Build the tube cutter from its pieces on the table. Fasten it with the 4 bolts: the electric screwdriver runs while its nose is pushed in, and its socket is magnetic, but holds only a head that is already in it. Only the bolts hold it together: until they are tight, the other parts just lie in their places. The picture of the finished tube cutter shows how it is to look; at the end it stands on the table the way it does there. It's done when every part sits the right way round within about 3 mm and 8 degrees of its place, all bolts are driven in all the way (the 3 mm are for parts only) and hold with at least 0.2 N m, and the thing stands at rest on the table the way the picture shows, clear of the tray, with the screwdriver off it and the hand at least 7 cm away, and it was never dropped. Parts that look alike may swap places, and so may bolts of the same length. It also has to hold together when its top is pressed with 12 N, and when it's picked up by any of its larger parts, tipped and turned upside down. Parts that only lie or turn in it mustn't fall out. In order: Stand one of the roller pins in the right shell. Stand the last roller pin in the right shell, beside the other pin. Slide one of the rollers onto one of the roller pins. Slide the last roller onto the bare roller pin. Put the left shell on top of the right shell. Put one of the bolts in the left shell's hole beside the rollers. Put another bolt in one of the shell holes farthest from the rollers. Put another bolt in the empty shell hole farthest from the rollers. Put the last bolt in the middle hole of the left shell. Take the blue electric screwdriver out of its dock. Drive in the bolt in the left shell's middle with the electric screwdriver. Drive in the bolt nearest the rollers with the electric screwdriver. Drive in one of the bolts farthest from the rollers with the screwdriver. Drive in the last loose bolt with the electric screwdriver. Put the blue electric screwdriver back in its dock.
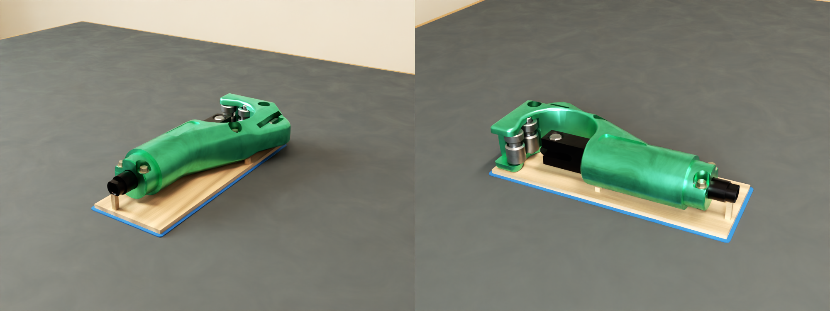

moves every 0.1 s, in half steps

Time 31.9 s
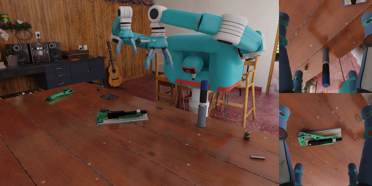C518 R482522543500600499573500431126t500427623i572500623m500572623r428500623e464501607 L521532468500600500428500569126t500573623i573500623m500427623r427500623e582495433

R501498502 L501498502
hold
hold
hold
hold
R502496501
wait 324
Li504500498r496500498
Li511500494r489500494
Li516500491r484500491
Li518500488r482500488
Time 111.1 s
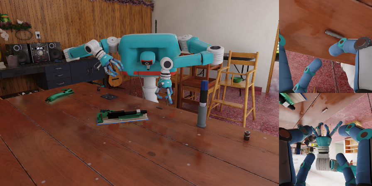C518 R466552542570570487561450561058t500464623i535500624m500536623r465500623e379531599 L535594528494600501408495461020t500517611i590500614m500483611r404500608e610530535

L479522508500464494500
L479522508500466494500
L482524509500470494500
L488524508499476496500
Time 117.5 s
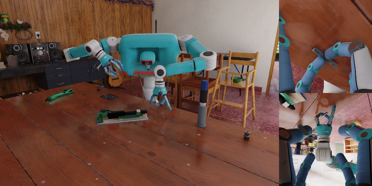C518 R466552542570570488561450561058t500464623i535500624m500536623r465500623e379531598 L530605529500600500426500433003t500508611i583500619m500491611r424500622e601538534

L498472501
L495454504501498502500
L489440505500492506500
L481440508501486512500
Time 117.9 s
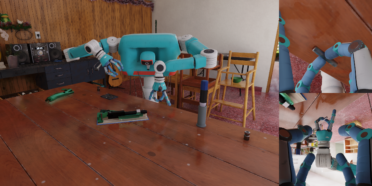C518 R466552542570570488561450561058t500464623i535500624m500536623r465500623e379531598 L529598529499600501427499432003t500508611i583500619m500491611r424500622e601534533

L468450512505478517500
L458462514508474519500
L456470515508474521500
L454472514509472522500
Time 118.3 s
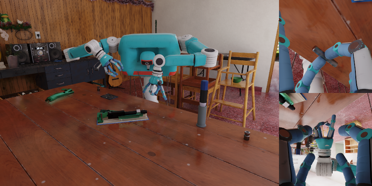C518 R466552542570570488561450561058t500464623i535500624m500536623r465500623e379531598 L520588532483599503442493419003t500508611i583500619m500491611r424500622e601533533

L456472513509472522500
L456474513511472522500
L456474513513474521500
L456476515513474523500
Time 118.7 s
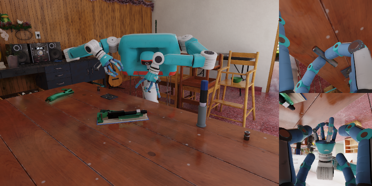C518 R466552542570570488561450561058t500464623i535500624m500536623r465500623e379531598 L509583535466594506462492408003t500508611i583500619m500491611r424500622e599537534

L458478514513476523500
L460484512516478525500
L462490511515482529500
R505500503 L467496510513486530500
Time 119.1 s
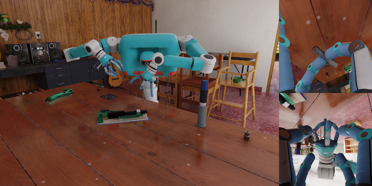C518 R466552542570570488561450561058t500464623i535500624m500536623r465500623e379531598 L500580537448585509479497402003t500508611i583500619m500491610r424500622e599543536

R516508504 L475504507511492530500
R530520504 L480508504508496527500
R546532501 L488508503504498522500
R556544498 L494504502502498514500t500495496
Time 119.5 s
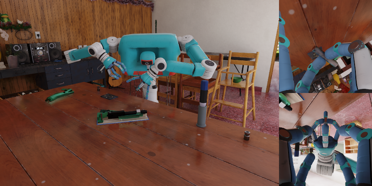C518 R473557542570570488561450561058t500464623i535500624m500536623r465500623e382534595 L495581538432572512484500401003t500508611i583500619m500491610r424500622e602552541

R559552495
R556552492
R552550493
R543542496
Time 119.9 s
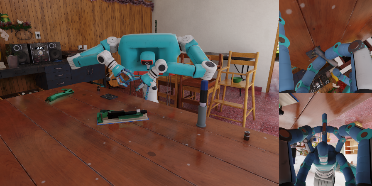C518 R485569541570570488561450561058t500464623i535500624m500536623r465500623e389543588 L495582538430570511484500401003t500508610i583500619m500491610r424500622e603553541

R530528497
R516514499 L499496502
R506504500 Lt500495497
hold
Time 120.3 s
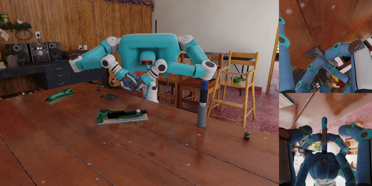C518 R490574540570570488561450561058t500464623i535500624m500536623r465500623e393546586 L494582538430570511484500401003t500508610i583500619m500491610r424500622e603553541

hold
R501496502
Lt500495496
hold
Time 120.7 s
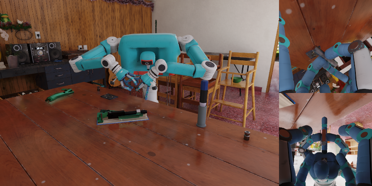C518 R490574540570570488561450561058t500464623i535500624m500536623r465500623e393546586 L494582538430570511484500401003t500508611i583500619m500491611r424500622e603553541

hold
hold
hold
hold
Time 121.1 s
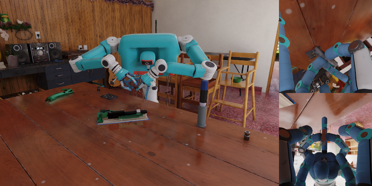C518 R490574540570570488561450561058t500464623i535500624m500536623r465500623e393546586 L494582538430570511484500401003t500508611i583500619m500491611r424500622e603553541

hold
hold
R502500499
R507506496
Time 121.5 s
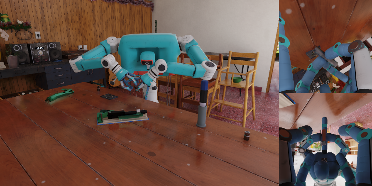C518 R490574540570570488561450561058t500464623i535500624m500536623r465500623e393546586 L494582538430570511484500401003t500508611i583500619m500491611r424500622e603553541

R511510495
R512510497
R510506499
hold
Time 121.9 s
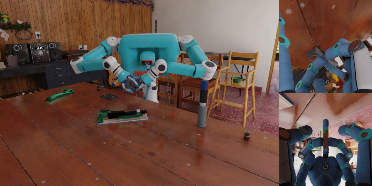C518 R492577539570570488561450561058t500464623i535500624m500536623r465500623e395548585 L494582538430570511484500401003t500508611i583500619m500491611r424500622e603553541

hold
Rt500503500i496500500m500496500r503500500
Rt500505500i494500500m500495500r505500500
Rm500495500
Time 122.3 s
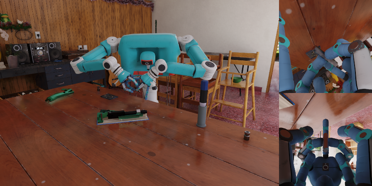C518 R492577539570570488561450561053t500467623i532500624m500533623r467500623e395548584 L494582538430570511484500401003t500508611i583500619m500491611r424500622e603553541

Rt500505500i494500500m500495500r505500500
Rt500505500i494500500m500495500r505500500
Rt500505500i494500500m500495500r505500500
Rt500505500i494500500m500495500r505500500
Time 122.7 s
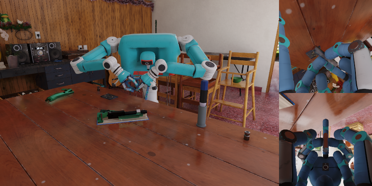C518 R492577539570570488561450561041t500473623i526500624m500527623r472500623e395548584 L494582538430570511484500401003t500508611i583500619m500491611r424500622e603553541

Rt500505500i494500500m500495500r505500500
Rt500505500i494500500m500495500r505500500
Rt500505500i494500500m500495500r505500500 Lm500507496
Rt500505500i494500500m500494500r505500500
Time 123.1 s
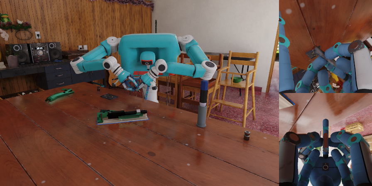C518 R492577539570570488561450561029t500479623i519500624m500522623r478500623e395548584 L494582538430570511484500401003t500508611i583500619m500491611r424500622e603553541

Rt500505500i494500499m500494500r505500500
Rt500505500i494500499m500494500r505500500 Lm500508495
Rt500505500i494500500m500494500r505500500
Rt500505500i495500500m500494500r505500500
